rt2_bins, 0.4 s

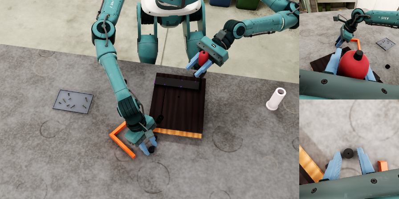R 696 -188 780, 32 32 -89, 71 -71 0, 35. L 503 -16 980, 54 -76 -36, -83 -55 -6, 34. Base. Camera 1154 -239 1830, -54 6 -84, 10 100 0

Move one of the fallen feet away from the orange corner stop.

0 128 129 128 128 128 128 233 128 128 128 128 128 128 232 128 128 128
